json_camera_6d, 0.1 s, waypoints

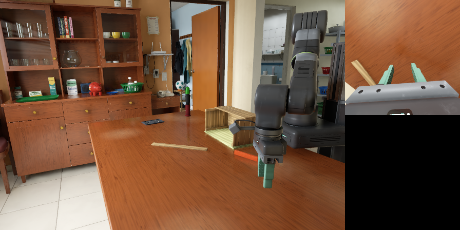R 258 175 632, 4 96 26, 11 -27 96, 48. Base. Camera 1210, -3 -97 -23
{"arm": {"position": [0.258, 0.175, 0.632], "rotation": [-0.993, 0.011, 0.115, 0.108, -0.266, 0.958], "gripper": 0.048}, "base": [0.000, 0.000, 0.000]}

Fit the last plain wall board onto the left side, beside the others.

{"arm": {"position": [0.290, 0.193, 0.596], "rotation": [-0.998, 0.028, 0.047, 0.039, -0.254, 0.966], "gripper": 0.048}, "base": [0.000, 0.001, 0.000]}
